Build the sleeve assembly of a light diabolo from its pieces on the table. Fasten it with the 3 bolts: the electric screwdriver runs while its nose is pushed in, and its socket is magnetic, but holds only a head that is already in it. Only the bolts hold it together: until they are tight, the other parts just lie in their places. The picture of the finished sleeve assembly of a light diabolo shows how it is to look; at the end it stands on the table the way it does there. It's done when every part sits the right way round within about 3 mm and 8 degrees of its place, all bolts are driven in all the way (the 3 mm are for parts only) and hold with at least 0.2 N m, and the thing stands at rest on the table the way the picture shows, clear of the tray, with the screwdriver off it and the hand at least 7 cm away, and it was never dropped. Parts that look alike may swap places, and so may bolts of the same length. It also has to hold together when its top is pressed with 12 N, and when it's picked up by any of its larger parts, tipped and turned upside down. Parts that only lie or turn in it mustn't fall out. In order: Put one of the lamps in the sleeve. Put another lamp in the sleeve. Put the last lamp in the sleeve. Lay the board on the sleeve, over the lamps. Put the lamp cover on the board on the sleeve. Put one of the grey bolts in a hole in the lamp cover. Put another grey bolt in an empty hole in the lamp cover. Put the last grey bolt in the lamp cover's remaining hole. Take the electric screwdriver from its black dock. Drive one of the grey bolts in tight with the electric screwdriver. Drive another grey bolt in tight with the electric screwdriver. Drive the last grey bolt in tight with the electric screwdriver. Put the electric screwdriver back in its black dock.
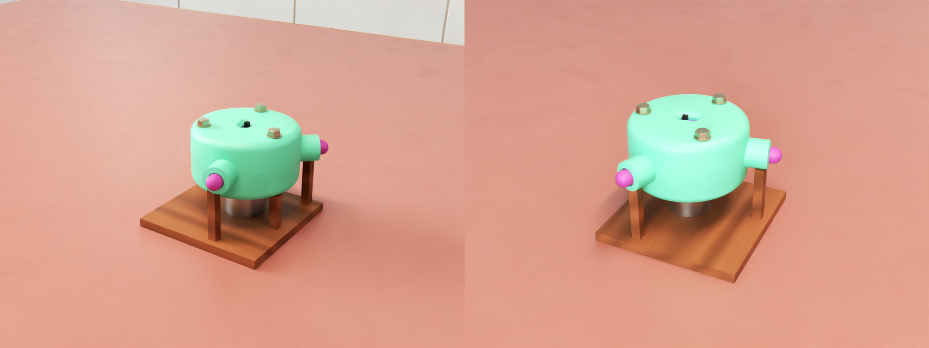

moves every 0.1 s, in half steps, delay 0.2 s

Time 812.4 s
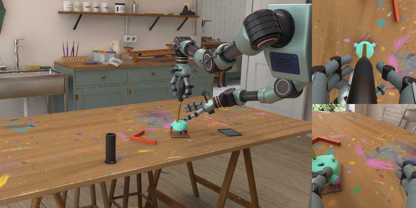C513 R540621739410541513508487599120t500431645i512568647m488568647e643573674 L529592714500600499429500570046t500532646i512469647m488469647e561543641

L504498499
hold
hold
L501498496
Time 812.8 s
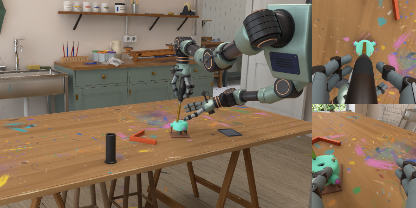C513 R540621739410541513508487599120t500431645i512568647m488568647e643573674 L530592715500600499429500570046t500532646i512469647m488469647e561542642

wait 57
Lt500497500i500503500m500503500
Li500502499m500502499
Lt500495499i500504499m500504499
Lt500495499i500504499m500504499
Lt500497499i500503500m500503500
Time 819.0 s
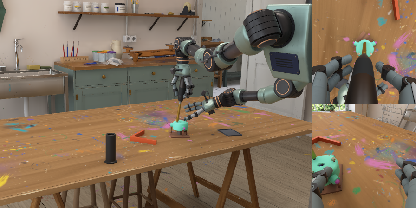C513 R540621739410541513508487599120t500431645i512568647m488568647e643573674 L530592715500600500429500570042t500530646i512471647m488471647e561542642

Lt500497500i500503500m500503500
Lm500503500
Lt500497500i500503500
Lm500502500
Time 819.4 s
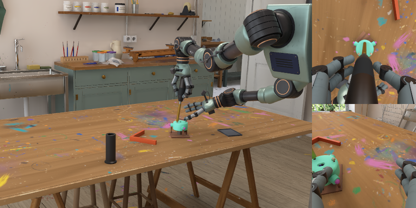C513 R540621739410541513508487599120t500431645i512568647m488568647e643573674 L530592715500600500429500570033t500525645i512475646m488475646e561542642

Lt500498500i500503500m500502500
Lt500497500m500502500
Lm500502500
Lt500497499i500503500m500502500
Lt500497499m500503500
Li500504499
hold
Lt500496499
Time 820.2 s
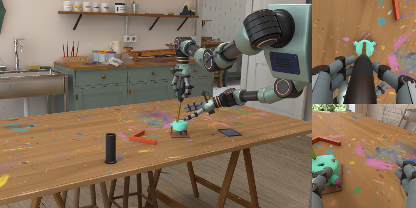C513 R540621739410541513508487599120t500431645i512568647m488568647e643573674 L530592715500600500429500570028t500523645i512477646m488478646e561542642

hold
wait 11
L499498496
hold
L498498495
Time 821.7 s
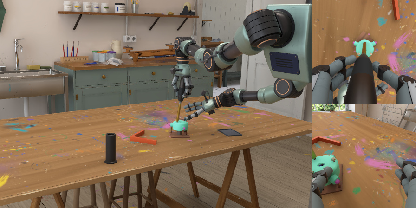C513 R540621739410541513508487599120t500431645i512568647m488568647e643573674 L530592715500600500429500570028t500523645i512478646m488478646e561542642

L496498494
L494498493
L493498491
L493498489
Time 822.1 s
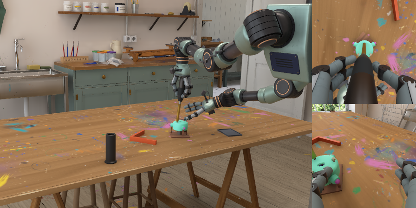C513 R540621739410541513508487599120t500431645i512568647m488568647e643573674 L529592715500600500429500570028t500523645i512478646m488478646e560542641

L493496489
L495496490
L496496492
L496496492
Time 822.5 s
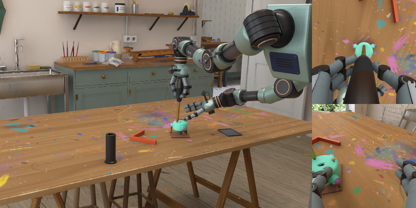C513 R540621739410541513508487599120t500431645i512568647m488568647e643573674 L528592713500600500429500570028t500523645i512478646m488478646e560543641

L496494492
L496496492
L496496494
hold
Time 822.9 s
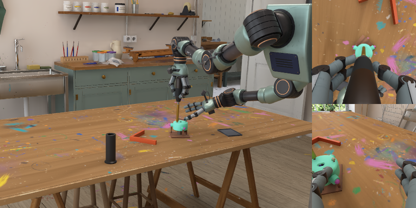C513 R540621739410541513508487599120t500431645i512568647m488568647e643573674 L527592712500600500429500570028t500523645i512478646m488479646e559544640

hold
hold
L501496496
hold
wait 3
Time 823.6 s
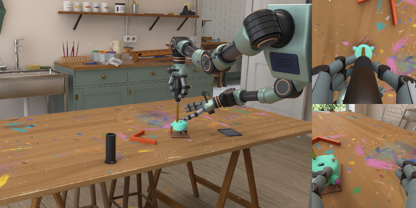C513 R540621739410541513508487599120t500431645i512568647m488568647e643573674 L526592712500600500429500570028t500523645i512478646m488479646e559544640

hold
hold
hold
hold
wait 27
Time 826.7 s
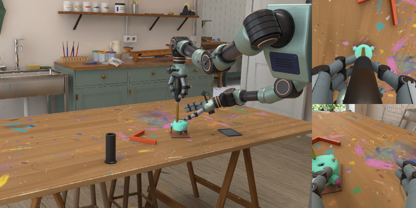C513 R540621739410541513508487599120t500431645i512568647m488568647e643573674 L526592712500600500429500570028t500523645i512478646m488479646e559544640

hold
hold
hold
hold
hold
hold
Lm500503499
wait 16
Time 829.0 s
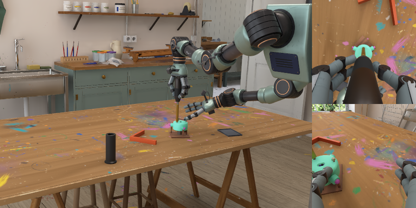C513 R540621739410541513508487599120t500431645i512568647m488568647e643573674 L526592712500600500429500570028t500523645i512478646m488479646e559544640

hold
hold
hold
hold
hold
Lm500502499
hold
hold
Lm500502500
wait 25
Lt500497500i500502500
Lt500499500i500501500m500501500
Lt500501500i500499500m500499500
Lt500502500i500498500m500498500
Lt500503500i500497500m500496500
Lt500504500i500496500m500496500
Lm500496500
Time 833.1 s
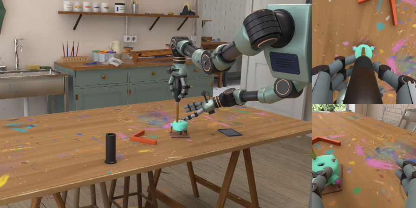C513 R540621739410541513508487599120t500431645i512568647m488568647e643573674 L526592712500600500429500570030t500524646i512476647m488478646e559544640

hold
Lt500501500m500498500
Lt500501500
Lt500503500i500498500m500497500
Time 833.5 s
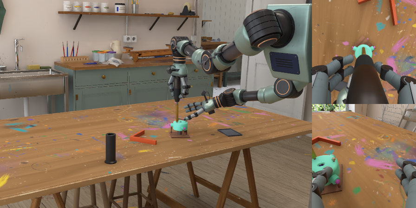C513 R540621739410541513508487599120t500431645i512568647m488568647e643573674 L526592712500600500429500570038t500528646i512473647m488473646e559544640

hold
L500496494i500498500
hold
hold
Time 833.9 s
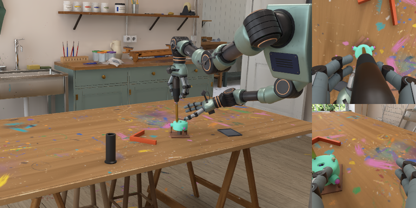C513 R540621739410541513508487599120t500431645i512568647m488568647e643573674 L526592712500600500429500570042t500530646i512471647m488471647e559544640

hold
hold
hold
hold
hold
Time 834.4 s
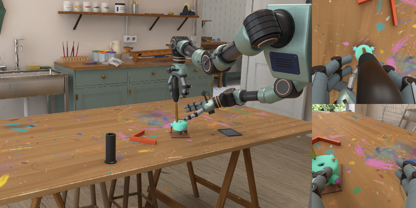C513 R540621739410541513508487599120t500431645i512568647m488568647e643573674 L526591712500600500429500570044t500531646i512470647m488470647e559544640

hold
hold
hold
hold
hold
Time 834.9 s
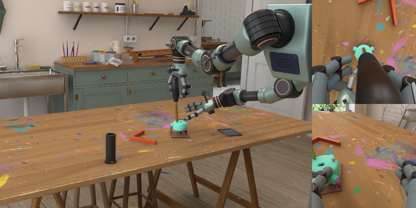C513 R540621739410541513508487599120t500431645i512568647m488568647e643573674 L526591712500600500429500570044t500531646i512470647m488470647e559544640

hold
hold
hold
hold
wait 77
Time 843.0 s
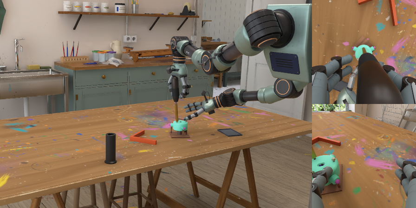C513 R540621739410541513508487599120t500431645i512568647m488568647e643573674 L526591712500600500429500570044t500531646i512470647m488470647e559544640

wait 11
L501498498t500504500i500496500m500496500
hold
L497496497
L495494496
L493494495
L493496495
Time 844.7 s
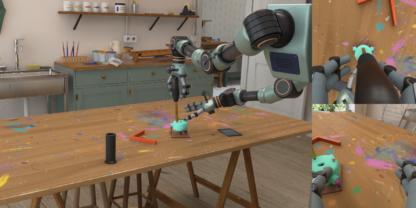C513 R540621739410541513508487599120t500431645i512568647m488568647e643573674 L525591712500600500429500570051t500535646i512467647m488467646e559544640

L493496495
L495496496
L496496494
hold
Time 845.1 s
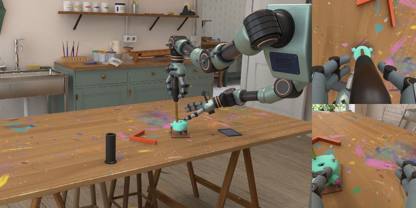C513 R540621739410541513508487599120t500431645i512568647m488568647e643573674 L524591712499600500429500570051t500535646i512467647m488466646e557543640

hold
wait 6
L502498494 B500499500
L499498491 B501497500
L495498485 B503494500
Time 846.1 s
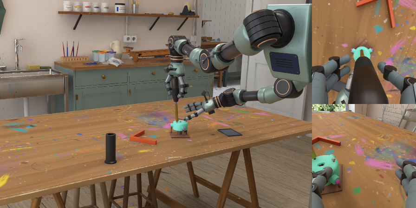C513 R540621739410541513508487599120t500431645i512568647m488568647e643573674 L523591711500600500429500570051t500535646i512467647m488466646e557543640

L490498481 B504491500
L489498479 B505489500
L488498474 B506487500
L489498472 B506486500
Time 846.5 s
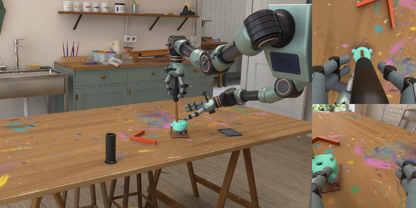C513 R541621741410541513508487599120t500431645i512568647m488568647e645573676 L523591711500600500429500570051t500535646i512467647m488466646e558545640

L487498472 B506487500
L488496474 B505488500
L489496477 B504490500
L493498485 B503493500
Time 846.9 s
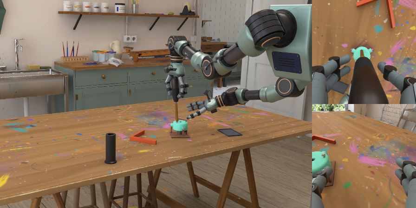C513 R544621747410541513508487599120t500431645i512568647m488568647e648573681 L523591711499600500429500570051t500535646i512467647m488466646e560550643

L496498488 B502496500
hold
hold
hold
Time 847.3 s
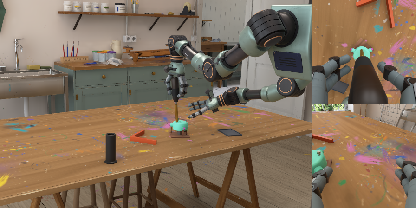C513 R546621750410541513508487599120t500431645i512568647m488568647e649573684 L523590711499600500429500570051t500535646i512467647m488466646e561552644

hold
hold
hold
hold
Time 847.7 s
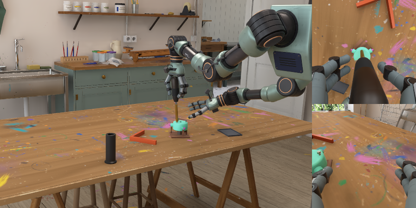C513 R546621749410541513508487599120t500431645i512568647m488568647e649573684 L523591711500600500429500570051t500535646i512467647m488466646e561552644

hold
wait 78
R501496496
R498494493501498498500
R492492486499496497500
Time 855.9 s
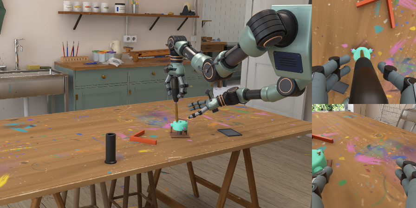C513 R546621749410541513508487599120t500431645i512568647m488568647e649573684 L523591711500600500429500570051t500535646i512467647m488466646e561552644

R484488479499494496500 L503500499
R480488473500492494500 L502502501
R477484470501490492500 L502502501
R478484468499490491500 L502502501
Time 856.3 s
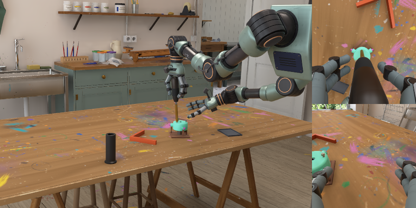C513 R544620746410543510505487599120t500431645i512568647m488568647e648573684 L523591711500600500429500570051t500535646i512467647m488466646e561552644

R477484470498490493500
R479492475498492495500
R483498481499494496500 L503498499
R487504489
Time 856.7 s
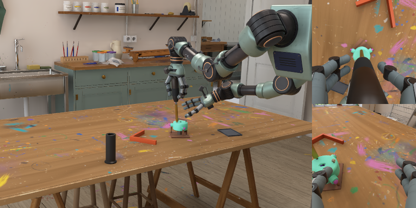C513 R539618741412548503497487599120t500431645i512568647m488568647e644571683 L523592712500600499429500570051t500535646i512467647m488466646e561552644

R491506495501498498500
R495508496
R496504499
R497502497
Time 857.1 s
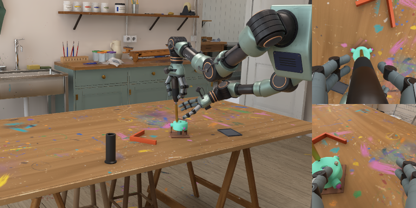C513 R536619739413550501494488599120t500431645i512568647m488568647e642568684 L523592712500600500429500570051t500535646i512467647m488466646e561552644

hold
hold
hold
hold
hold
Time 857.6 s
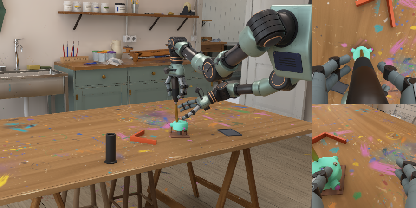C513 R535620739413550501494488599120t500431645i512568647m488568647e641567685 L523592712500600500429500570051t500535646i512467647m488466646e561552644

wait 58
Lt500499500i500501500
Lt500496500i500503500m500503500
Lt500495499i500504499
Lt500495499i500504499m500504499
Lt500496499i500504499m500504499
Lt500501500i500500501m500501500
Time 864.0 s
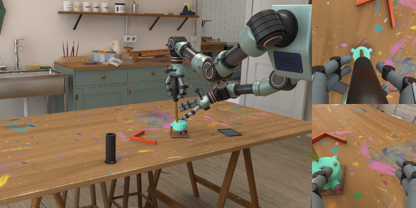C513 R535620739413550501494488599120t500431645i512568647m488568647e641567685 L523592712500600500429500570045t500531645i512469646m488468646e561552644

Lt500498501i500503501m500503501
Lt500498500i500501500m500501500
Lt500496500i500503500m500502500
Lt500496499i500503499m500503499
Lm500503500
Lt500497500i500503500m500503500
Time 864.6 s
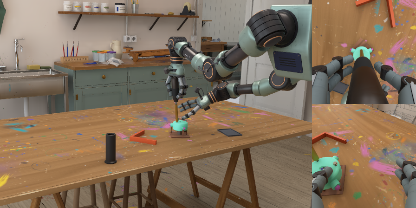C513 R535620739413550501494488599120t500431645i512568647m488568647e641567685 L523592712500600500429500570038t500527645i512473646m488472646e561552644

Li500502500
Lt500498500i500502500m500502500
Lt500497500i500503500m500502500
Lm500502500
Lm500502500
Lt500497500i500503500m500503500
Lt500497499
Lt500496499i500503499
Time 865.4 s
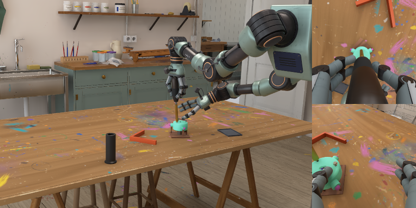C513 R535620739413550501494488599120t500431645i512568647m488568647e641567685 L523592712500600500429500570028t500522645i512477647m488477646e561552644

Li500504499m500503499
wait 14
L503496497
L505496498
L509496499
L511496500
L511496500
L509496499
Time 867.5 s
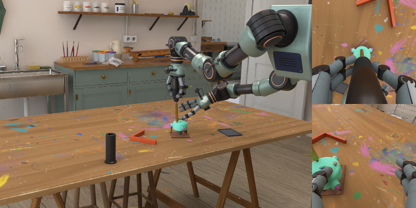C513 R535620739413550501494488599120t500431645i512568647m488568647e641567685 L524592712500600500429500570028t500522645i512478646m488477646e562552644

R503498497 L509498499
L507498498
hold
hold
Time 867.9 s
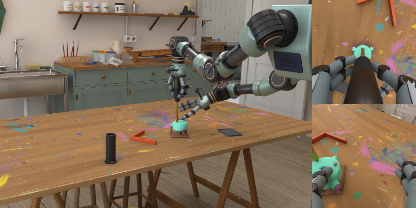C513 R535620739413550501494488599120t500431645i512568647m488568647e641567685 L525592712499600500429500570028t500522645i512477646m488477646e563553644

L503498499
hold
hold
Lm500502500
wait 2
Lm500503499
R503500497
R503504497
R503508499
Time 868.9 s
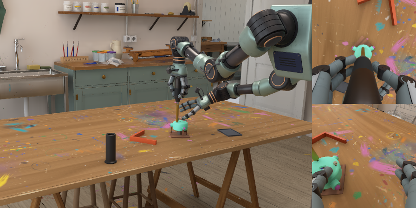C513 R535620739413550501494488599120t500431645i512568647m488568647e641567685 L526592712499600500429500570028t500522645i512477646m488477647e563553644

R503510499
R503512497
R503516497
Lm500502500
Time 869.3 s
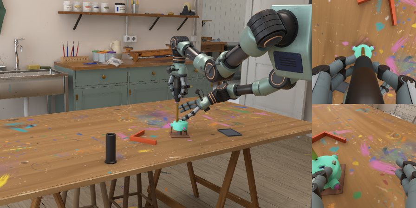C513 R535621739413549501494488599120t500430645i512568647m488568647e640565686 L526591712499600500429500570027t500522645i512478646m488478646e563553644

Lt500496499
hold
Rt500501501
hold
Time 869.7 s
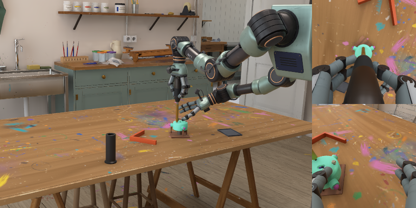C513 R535622739413549500494490599121t500430645i512568647m488568647e639563688 L526591712499600500429500570025t500521645i512479646m488479646e563552644

hold
hold
hold
hold
Rt500502501 Lt500496499i500503499
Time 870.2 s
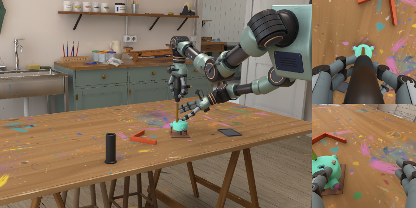C513 R535622739413549500494490599121t500430646i512568647m488568647e639563688 L526591712499600500429500570025t500521645i512479646m488479646e563552644

L501502498t500493498i500506499m500504499
L501504498m500505499
R504512495t500502500 L501506498i500507499
L500508500t500493498
Lm500505499
L500506500
hold
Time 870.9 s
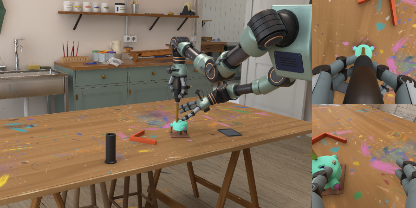C513 R535622739413549500494490599120t500431645i512568647m488568647e639563688 L526592712499600500429500570023t500520645i512479646m488480646e563553644

R504514495 L501508498
hold
hold
hold
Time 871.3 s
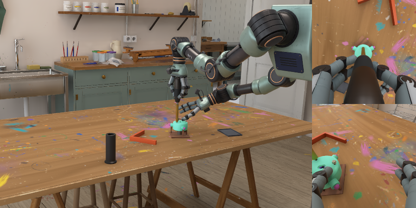C513 R535622739413549500495490599120t500431645i512568647m488568647e639563688 L526592712499600500429500570023t500520645i512479646m488480646e563553644

hold
hold
Rt500501501 L499506497
hold
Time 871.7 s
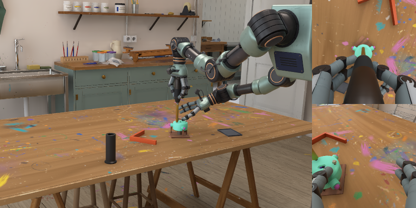C513 R535622739413549500495490599120t500431645i512568647m488568647e639563688 L526592712499600500429500570023t500520645i512479646m488480646e563553644

hold
hold
hold
Rt500500501 Lt500488496i500511497m500509497
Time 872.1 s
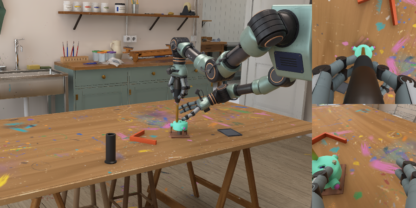C513 R535622739413549500494490599120t500431646i512568647m488568647e639563688 L526592712499600500429500570023t500520645i512479646m488480646e563553644

Rt500500501 Lt500481492i500517494m500514495
Rt500501500 Lt500479491i500518493m500516494
Rt500500499 L501506498t500479491
hold
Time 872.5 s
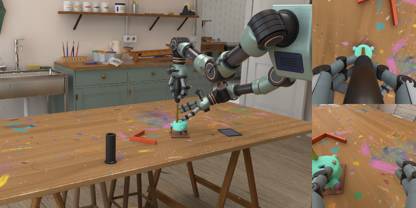C513 R535622739413549500494490599120t500431646i512568647m488568647e639563689 L526592712499600500429500570022t500519644i512480646m488481646e563553644

Li500518494
hold
L500506500
hold
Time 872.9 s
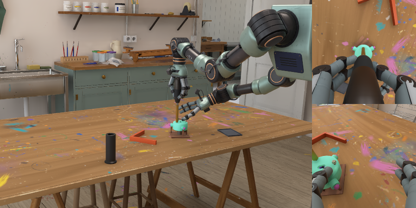C513 R535622739413549500495490599120t500431645i512568647m488568647e639563688 L526593712499600500429500570021t500519644i512480646m488481645e563553644

hold
L499506497
hold
hold
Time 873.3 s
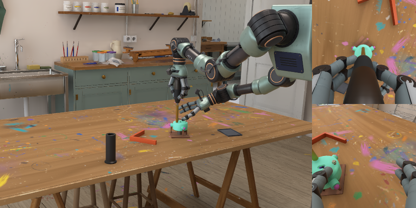C513 R535622739413549500495490599120t500431645i512568647m488568647e639563688 L526593712499600500429500570021t500519644i512480646m488481645e563553644

Lt500481492m500512496
Rt500500501 L498506499
Li500518494
Li500519494
